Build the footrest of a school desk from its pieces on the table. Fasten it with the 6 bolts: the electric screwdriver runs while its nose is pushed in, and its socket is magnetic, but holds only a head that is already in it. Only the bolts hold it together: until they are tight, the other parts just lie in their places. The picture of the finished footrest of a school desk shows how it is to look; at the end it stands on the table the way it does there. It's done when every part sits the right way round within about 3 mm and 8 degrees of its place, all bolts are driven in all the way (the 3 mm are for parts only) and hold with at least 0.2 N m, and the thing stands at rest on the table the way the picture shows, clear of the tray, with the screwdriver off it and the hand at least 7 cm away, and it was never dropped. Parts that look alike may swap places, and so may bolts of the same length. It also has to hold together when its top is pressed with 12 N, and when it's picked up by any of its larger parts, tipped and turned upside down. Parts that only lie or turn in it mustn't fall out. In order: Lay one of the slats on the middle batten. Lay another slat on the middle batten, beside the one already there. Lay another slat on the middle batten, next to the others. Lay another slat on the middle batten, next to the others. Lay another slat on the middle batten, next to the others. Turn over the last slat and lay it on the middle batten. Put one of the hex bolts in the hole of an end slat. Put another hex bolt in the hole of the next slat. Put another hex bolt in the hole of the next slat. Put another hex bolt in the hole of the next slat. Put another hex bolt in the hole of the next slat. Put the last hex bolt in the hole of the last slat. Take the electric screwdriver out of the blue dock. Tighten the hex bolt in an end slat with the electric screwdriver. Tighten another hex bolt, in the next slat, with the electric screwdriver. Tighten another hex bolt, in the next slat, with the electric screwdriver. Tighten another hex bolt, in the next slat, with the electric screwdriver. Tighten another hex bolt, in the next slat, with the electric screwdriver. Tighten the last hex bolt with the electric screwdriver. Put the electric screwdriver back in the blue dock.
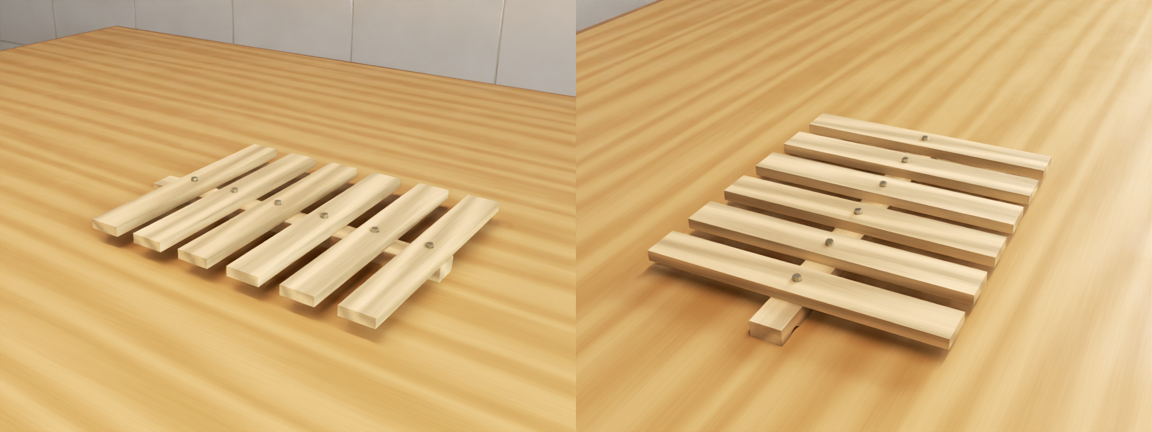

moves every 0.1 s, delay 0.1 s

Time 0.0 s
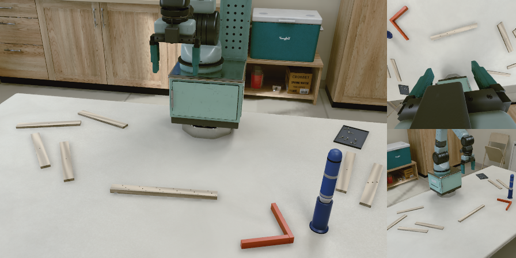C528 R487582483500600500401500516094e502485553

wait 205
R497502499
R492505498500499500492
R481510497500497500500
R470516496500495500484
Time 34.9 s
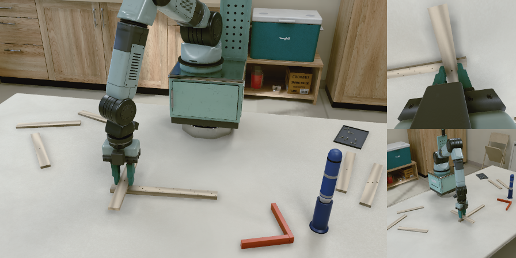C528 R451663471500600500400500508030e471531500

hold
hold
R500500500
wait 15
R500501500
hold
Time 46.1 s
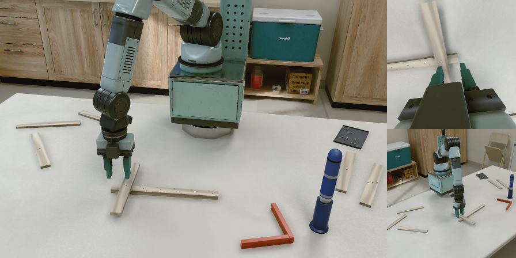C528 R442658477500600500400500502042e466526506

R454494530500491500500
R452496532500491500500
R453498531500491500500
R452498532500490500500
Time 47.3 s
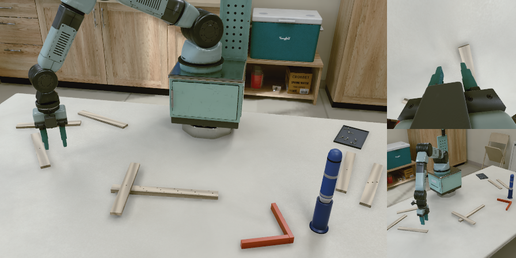C528 R383658515500600500407500463044e429536540

R459510528500492500500
R468512523500494500500
R478514516500495501500
R488512508
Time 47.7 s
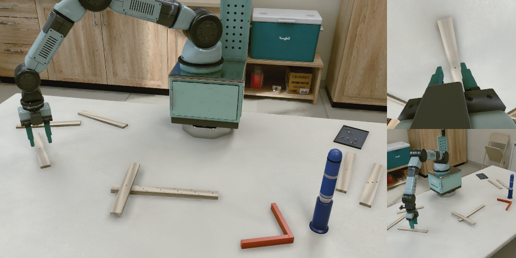C528 R371662524500600500411500455044e424543546

R495508502
R499504500
R500502500500500500500
hold
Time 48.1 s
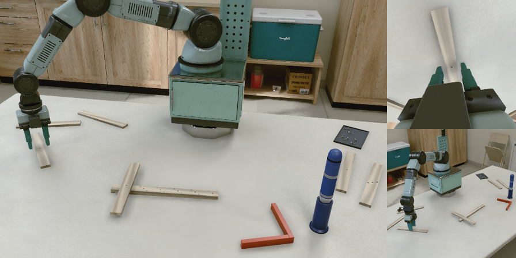C528 R369665525500600500412500453044e422548547

hold
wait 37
R500503501
R499507501
R499510501
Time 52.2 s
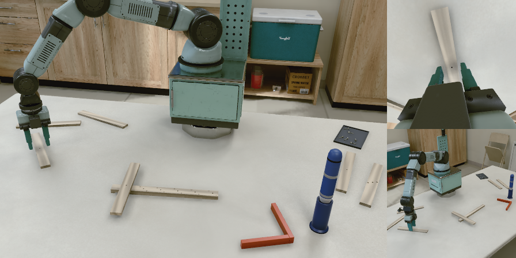C528 R369665525500600500412500453044e422548547

R500510500
R500507500
hold
hold
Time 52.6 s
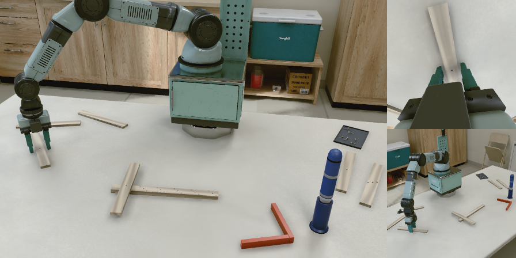C528 R368669525500600500412500453044e421551547

R500499500500500500460
R500500500500500500460
R500500500500500500460
R500500500500500500490
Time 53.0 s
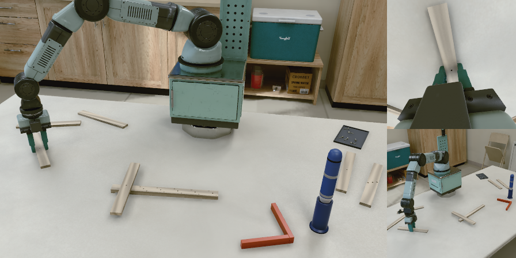C528 R368669525500600500412500453030e421551547

R500500500500500500490
R500500500500500500490
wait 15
R500498500
R501494500
R501487499
R503480497
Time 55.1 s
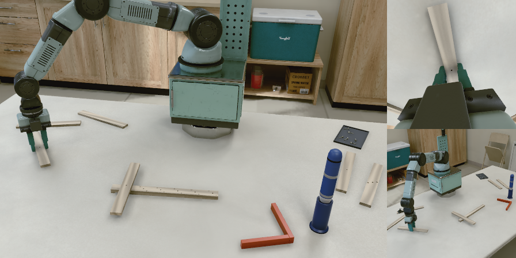C528 R369667525500600500412500453030e421550547

R507476491500501500500
R515477482500503500500
R523481472500505500500
R531486463500507500500
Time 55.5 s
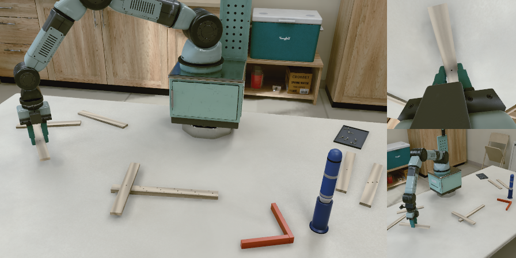C528 R373658520499600500410499456030e424542546

R537491459500508499500
R540494458500508499500
R540495462500508500500
R541497463500508500500
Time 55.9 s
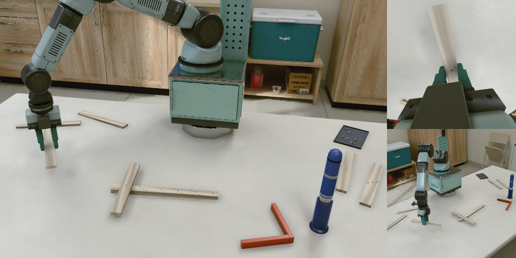C528 R388654504500600500406500466030e432535534

R543498464500508500500
R546499466500508500500
R546500470500508500500
R547501472500508499500
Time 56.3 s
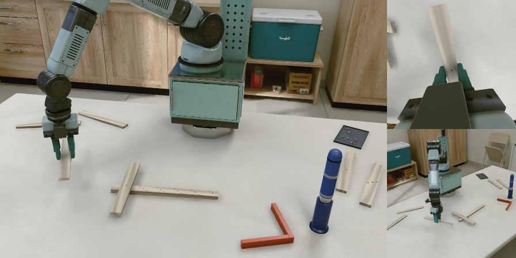C528 R405654490499600500403499477030e442531523

R551501473500508499500
R553501475500509500500
R554502478500509500500
R555504480500508500500
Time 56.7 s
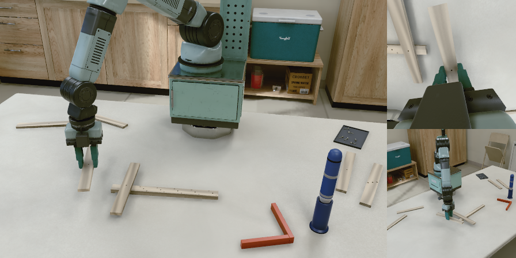C528 R426654479500600500401499489030e454527513

R554506483500508500500
R554507485500508500500
R554509487500508499500
R548510490500507499500
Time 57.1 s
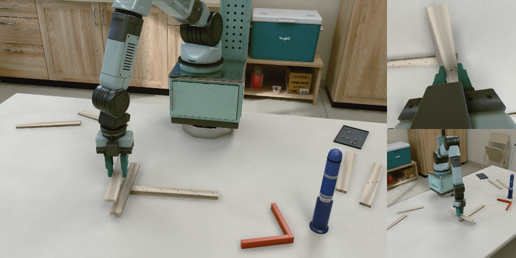C528 R448657472499600500400499501030e469526504

R540511493500505500500
R528513495500504500500
R517513498
R507510499
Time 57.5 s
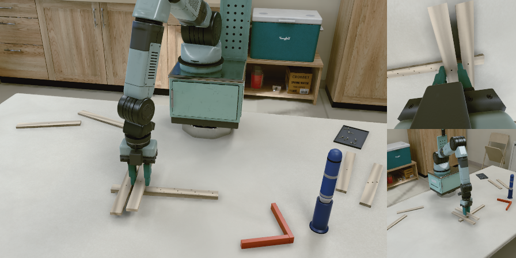C528 R463662469500600500400500508030e479528498

R503506500
R500503500
hold
hold
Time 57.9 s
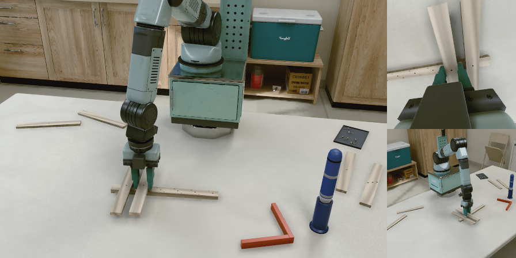C528 R464664469500600500400500508030e479530497

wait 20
R499501500
R499502500
R499503500
R500502500
